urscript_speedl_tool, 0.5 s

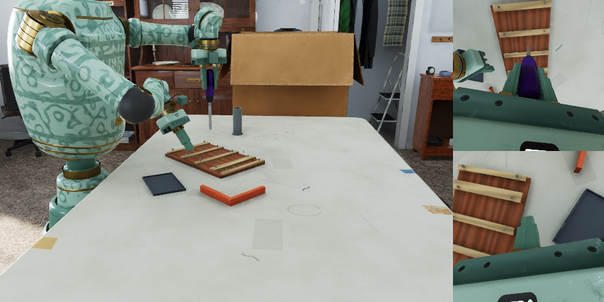R -122 374 1227, 51 83 -23, -40 -1 -92, 0. L -60 200 1382, 0 100 0, 91 0 42, 27. Base. Camera 458, 0 30 95, 100 1 0

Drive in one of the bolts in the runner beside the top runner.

speedl(in_tool([0.005, -0.006, 0.005, 0.42, 0.25, -0.51]), a=5) # right
rq_move(255) # right
speedl(in_tool([-0.075, -0.072, 0.016, 0.00, 0.00, -0.05]), a=5) # left
rq_move(255) # left
set_base([0.000, 0.000, 0.000])
